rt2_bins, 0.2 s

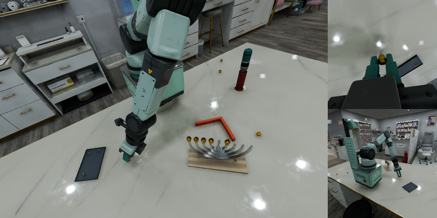R 261 -288 803, -21 -42 -88, 55 -80 25, 17. Camera 637 -253 1330, -67 29 -68, 51 84 -15

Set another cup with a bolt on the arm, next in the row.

0 129 127 128 141 152 129 216
